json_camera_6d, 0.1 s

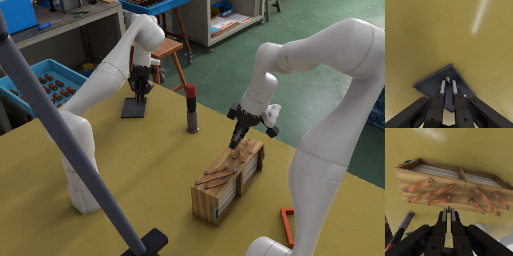R 128 40 1205, -26 69 68, -39 57 -72, 6. L -227 -136 1733, -11 91 39, 83 30 -47, 11. Camera 945, -4 -80 -60
{"right": {"position": [0.128, 0.040, 1.205], "rotation": [0.884, 0.453, -0.116, -0.387, 0.570, -0.725], "gripper": 0.006}, "left": {"position": [-0.227, -0.136, 1.733], "rotation": [0.545, -0.276, 0.792, 0.831, 0.301, -0.467], "gripper": 0.011}}

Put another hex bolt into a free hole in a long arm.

{"right": {"position": [0.128, 0.040, 1.205], "rotation": [0.884, 0.453, -0.116, -0.387, 0.570, -0.725], "gripper": 0.006}, "left": {"position": [-0.227, -0.135, 1.734], "rotation": [0.545, -0.276, 0.792, 0.831, 0.301, -0.467], "gripper": 0.007}}
